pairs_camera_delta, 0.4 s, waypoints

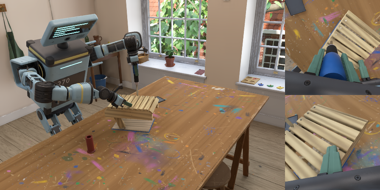R -78 60 1565, 72 35 59, 50 32 -80, 0. L -39 -144 1647, 16 90 41, 12 39 -91, 36. Base. Camera 868, -6 -91 -40

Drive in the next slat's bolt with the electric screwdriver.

R: position x=+0 y=+2 z=+1 rotation rx=-0.1 ry=-0.2 rz=+0.2 grip=+1 | L: position x=+1 y=+4 z=+2 rotation rx=+0.2 ry=+0.0 rz=+0.1 grip=-10 | base forward=+0 left=+0 turn_left=+0.0
